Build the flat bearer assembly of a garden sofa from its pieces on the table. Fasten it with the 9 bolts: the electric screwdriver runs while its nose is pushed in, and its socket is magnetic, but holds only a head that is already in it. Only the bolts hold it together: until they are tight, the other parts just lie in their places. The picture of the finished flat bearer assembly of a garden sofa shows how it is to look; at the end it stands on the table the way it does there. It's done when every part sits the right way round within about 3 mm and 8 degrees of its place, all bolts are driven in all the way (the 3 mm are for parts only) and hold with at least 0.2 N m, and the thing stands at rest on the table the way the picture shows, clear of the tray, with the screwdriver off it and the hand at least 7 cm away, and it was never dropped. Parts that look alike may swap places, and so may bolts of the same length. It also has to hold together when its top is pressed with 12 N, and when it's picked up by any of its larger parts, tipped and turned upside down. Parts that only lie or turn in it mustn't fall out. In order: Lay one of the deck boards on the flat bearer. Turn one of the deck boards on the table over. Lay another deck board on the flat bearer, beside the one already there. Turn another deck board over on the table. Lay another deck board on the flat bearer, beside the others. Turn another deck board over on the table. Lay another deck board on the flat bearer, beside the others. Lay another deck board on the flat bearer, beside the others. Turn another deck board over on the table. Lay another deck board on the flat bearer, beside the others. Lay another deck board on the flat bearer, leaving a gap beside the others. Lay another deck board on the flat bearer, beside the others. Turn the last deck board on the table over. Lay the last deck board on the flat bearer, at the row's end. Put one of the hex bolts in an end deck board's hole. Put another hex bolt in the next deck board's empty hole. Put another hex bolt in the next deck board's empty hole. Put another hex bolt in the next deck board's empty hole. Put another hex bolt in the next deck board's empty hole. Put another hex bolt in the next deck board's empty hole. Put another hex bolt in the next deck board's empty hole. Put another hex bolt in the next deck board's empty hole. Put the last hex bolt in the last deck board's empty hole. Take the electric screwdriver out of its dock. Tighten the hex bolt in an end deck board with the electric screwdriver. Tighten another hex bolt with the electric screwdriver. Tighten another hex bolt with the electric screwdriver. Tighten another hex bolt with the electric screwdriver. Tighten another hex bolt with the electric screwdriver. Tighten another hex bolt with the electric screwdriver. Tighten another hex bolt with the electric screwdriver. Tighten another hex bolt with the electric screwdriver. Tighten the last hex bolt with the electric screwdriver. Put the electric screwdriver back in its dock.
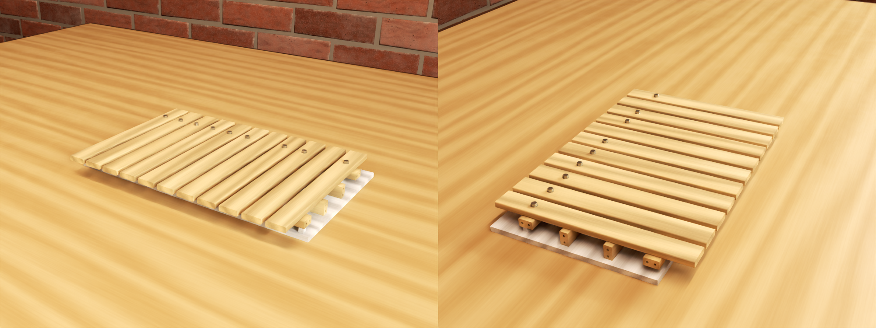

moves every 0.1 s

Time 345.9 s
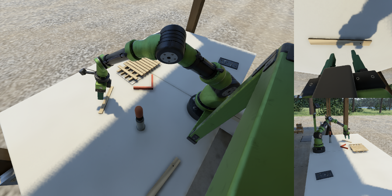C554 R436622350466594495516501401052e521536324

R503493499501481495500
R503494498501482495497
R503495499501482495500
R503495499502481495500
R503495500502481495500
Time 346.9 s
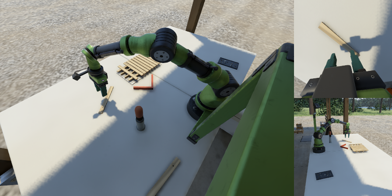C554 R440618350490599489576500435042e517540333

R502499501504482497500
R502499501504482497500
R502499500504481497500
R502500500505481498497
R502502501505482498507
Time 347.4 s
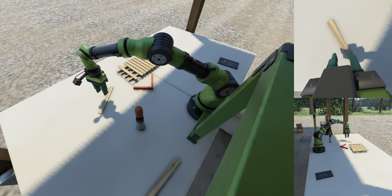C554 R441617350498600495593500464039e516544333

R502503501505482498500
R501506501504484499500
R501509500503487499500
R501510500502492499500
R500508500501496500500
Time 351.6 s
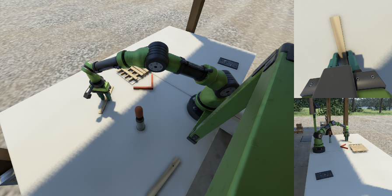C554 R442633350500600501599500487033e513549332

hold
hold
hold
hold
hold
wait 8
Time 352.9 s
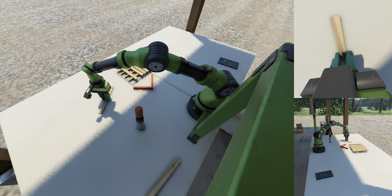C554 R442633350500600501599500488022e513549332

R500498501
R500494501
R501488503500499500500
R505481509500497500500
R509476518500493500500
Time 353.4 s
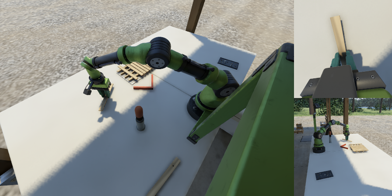C554 R442628351500600501600500490022e514546333

R514476529500488500500
R518480538500484499500
R520485543500482499500
R521489545500482500500
R521492545500481500500
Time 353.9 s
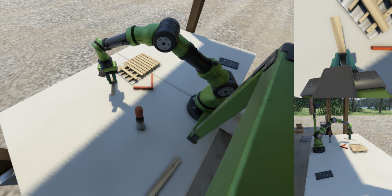C554 R453618374500600501598500522022e520537343

R522493544500481500500
R522495543500481500500
R522496543500481500500
R522499544500481499500
R522503545500482499500
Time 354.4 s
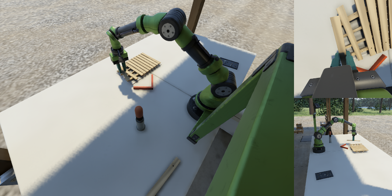C554 R465616397501600501584499555022e526534356

R521509543500482500500
R519512538501484500500
R514513529501488500500
R508513519500492500500
R504511509
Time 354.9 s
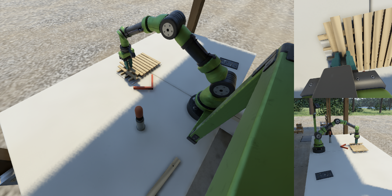C554 R472622413501600501569499572022e529538367

R501507502
hold
hold
hold
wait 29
R501502499
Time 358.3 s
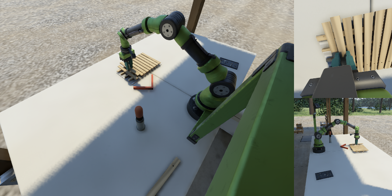C554 R472623413500600501569499572022e529539367

R502504498
R502506498
R502506498
R501505499
R501503499
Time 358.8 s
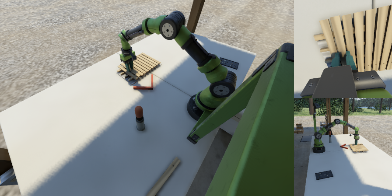C554 R473626412500600501569499572022e529539367

hold
hold
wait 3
R500500500500500500514
R500500500500500500507
hold
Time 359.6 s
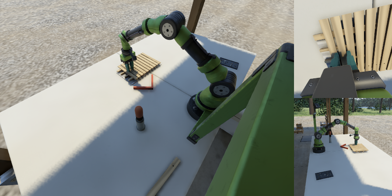C554 R473626412500600501569499572033e529539367

hold
hold
hold
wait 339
R499497499
R499493497500499500500
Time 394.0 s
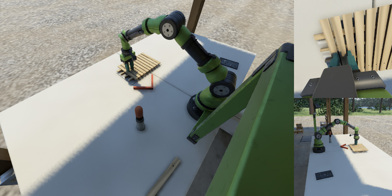C554 R473626412500600501569499572029e529538367

R494489489500497500500
R489488479499495500504
R483488469499492499500
R480491461499490499500
R479493455499489499500
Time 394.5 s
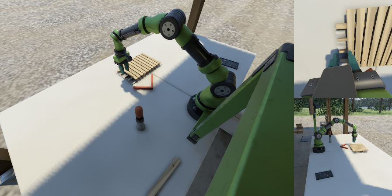C554 R465620397501600500559499581033e527536361

R480494453499489498500
R481495451499489499500
R483496451499489499500
R485497450499489499500
R487498450499488498503
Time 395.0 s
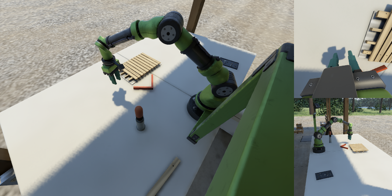C554 R457618373504600499543499590033e524534350

R491498449500488498500
R493498447500489499500
R495498446499489499500
R496498447499488498503
R497498447499488498497
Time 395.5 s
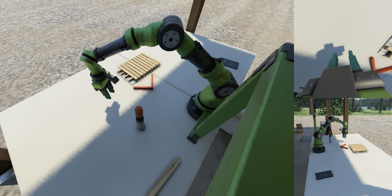C554 R453617342507600500520499598036e522534338

R499499447500489498500
R501499447500489499500
R503499447499488499500
R507499448499488498500
R510500448500488498500
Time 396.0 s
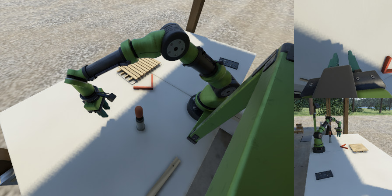C554 R455616314510599501498499600033e522534326

R513501448500488498500
R516501449500489498505
R518501450500489498500e504499485
R519500451500488499503e502500489
R521501453500488499500e500502492
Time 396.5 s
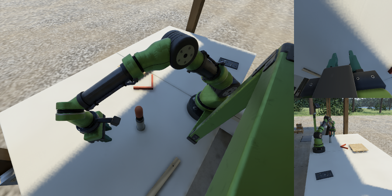C554 R464616287512599504477499597038e524534316

R522501453500488498500e498505493
R523501454500488498500e496508493
R524502454500488499500e496510491
R527501455501488499500e496510490
R530501457501488498500e496511489
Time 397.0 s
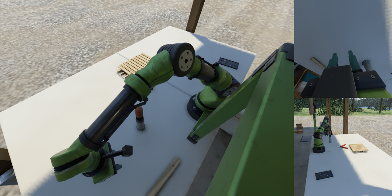C554 R478617262514599508456499590036e522538312

R532501460500488498500e496512489
R532502462500488498505e496513489
R535504463501488499500e496514487
R538506465501488499500e497516486
R536508469501489499497e497516487
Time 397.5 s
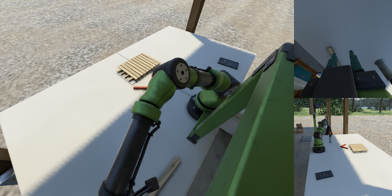C554 R494619244514598512439499579041e520545305

R531509475500491499500e497517488
R521508483500494499500e497515492
R511507491500497499500
R504505496
hold
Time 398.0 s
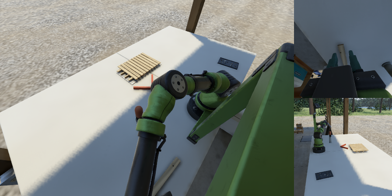C554 R504623236514598514431499573038e519551301

hold
hold
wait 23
R501502500e498504501
R501506501
R503511501e494511503
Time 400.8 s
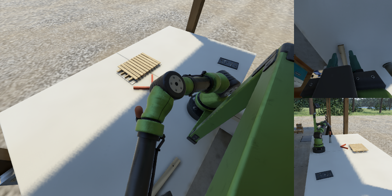C554 R504624236514598514431499573038e519552301

R504515501
R505516500
R504516500
R503512500
R501507501
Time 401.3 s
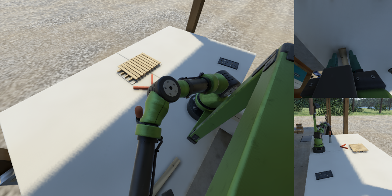C554 R506631236514598514431500573038e517557302

R500503500
R500501500
hold
R500500500500499500462
R500500500
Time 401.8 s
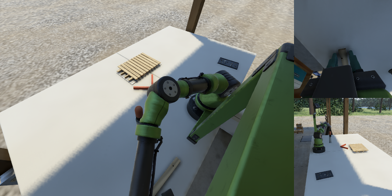C554 R506632236514598514431500572038e516557302

R500500500500500500500
hold
hold
hold
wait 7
R500499501
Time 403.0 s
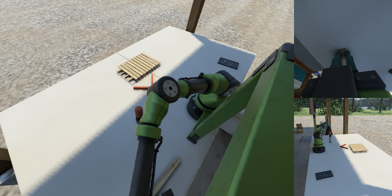C554 R506632236514598514431500572022e516557302

R499496501500501500500
R494493505500503500500e498499506
R485491512500508500500
R476492519500513500500
R469495524500517500500
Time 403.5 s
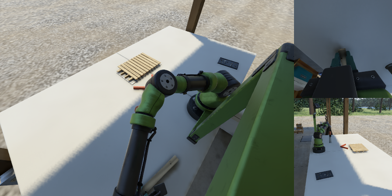C554 R499629242516598512442500581022e515556307

R465497527500519500500
R463498528500519500500e493504521
R462498529501519500500
R462498530501519500500
R463496529500518501500
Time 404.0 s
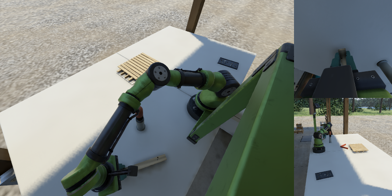C554 R479627258519598506474499597022e512557317

R465494527500518501500
R470488524500517504500e498499515
R479477518499514508500
R488468515499511512500
R494465514500510514500
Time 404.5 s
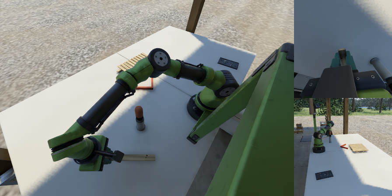C554 R467616269506600500501500600022e512552327

R496467517501511515500
R497470520502513514500
R497474522502514512500
R497477524502514512500e515478521
R497479527503513512500
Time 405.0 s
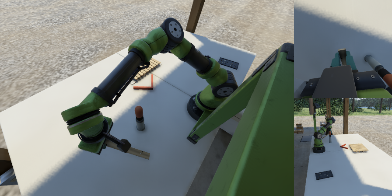C554 R465602280481598505525500597022e520536339

R496479529504514512500
R495480530505514512500
R495482532506514512500
R495483533506514512500
R495483534506514511500e517485506
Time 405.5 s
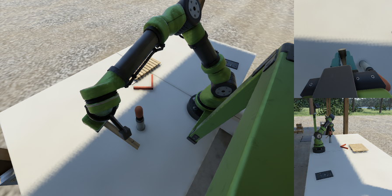C554 R463591297463590521549500587022e531525345

R496483535507514510500
R496484536508514510500
R495485537508514510500
R494486538509514510500
R494487538509514510500e507494498
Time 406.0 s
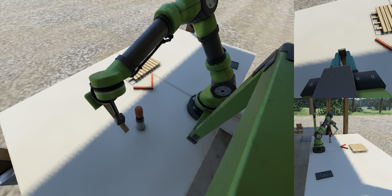C554 R460583317455578544570500572022e538519345

R495489537510514509500
R496490538510514508500
R495490538511514508500
R494491538511514507500
R494493537511514507500
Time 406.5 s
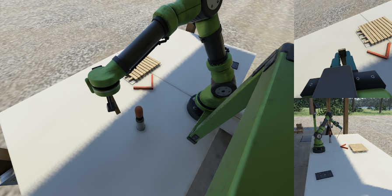C554 R457578337459561568586500551022e539517343

R495495537512514506500
R495497537512514506500
R496498537512514505500
R496499536512514504500
R496500535513514504500
